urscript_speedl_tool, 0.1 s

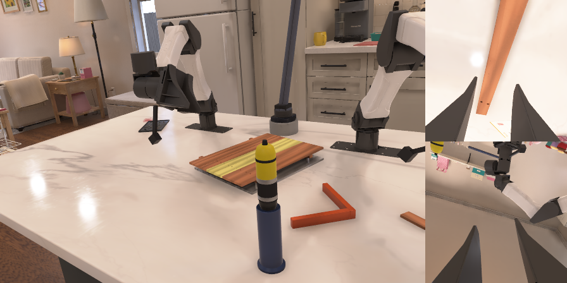R -70 197 836, 79 0 -61, 53 50 68, 39. L 396 350 519, 13 94 -32, 92 1 40, 40. Camera 411, -3 32 95, 100 10 0

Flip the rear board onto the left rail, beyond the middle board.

speedl(in_tool([0.000, 0.000, 0.000, 0.00, 0.00, 0.00]), a=5) # right
rq_move(121) # right
speedl(in_tool([0.039, 0.010, 0.048, -0.05, 0.10, 0.01]), a=5) # left
rq_move(119) # left
